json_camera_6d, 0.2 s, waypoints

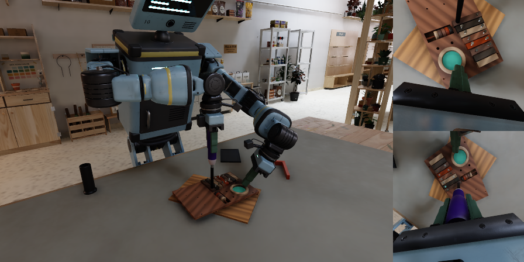R 52 53 738, 4 95 31, 23 29 -93, 34. L 177 184 791, -50 80 33, 12 -31 94, 0. Base. Camera 472, -3 -95 -31
{"right": {"position": [0.052, 0.053, 0.738], "rotation": [0.972, -0.113, 0.205, 0.230, 0.295, -0.927], "gripper": 0.034}, "left": {"position": [0.177, 0.184, 0.791], "rotation": [-0.856, -0.513, -0.064, 0.116, -0.313, 0.943], "gripper": 0.000}, "base": [0.000, 0.000, 0.000]}

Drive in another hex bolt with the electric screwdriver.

{"right": {"position": [0.053, 0.054, 0.737], "rotation": [0.972, -0.109, 0.207, 0.230, 0.291, -0.929], "gripper": 0.020}, "left": {"position": [0.177, 0.192, 0.795], "rotation": [-0.860, -0.506, -0.067, 0.115, -0.321, 0.940], "gripper": 0.000}, "base": [0.000, 0.000, 0.000]}
